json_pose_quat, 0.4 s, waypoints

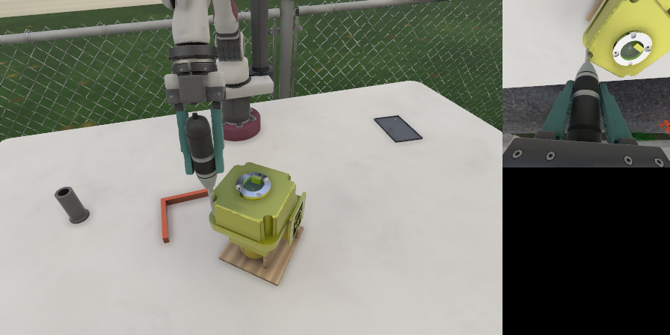R 518 -132 276, 41 -8 -91, 21 98 1, 36. Camera 866 -125 561, -74 15 -65, 22 97 -4
{"arm": {"position": [0.518, -0.132, 0.276], "rotation": [0.215, 0.104, 0.971, -0.016], "gripper": 0.036}}

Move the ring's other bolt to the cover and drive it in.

{"arm": {"position": [0.518, -0.132, 0.271], "gripper": 0.000}}
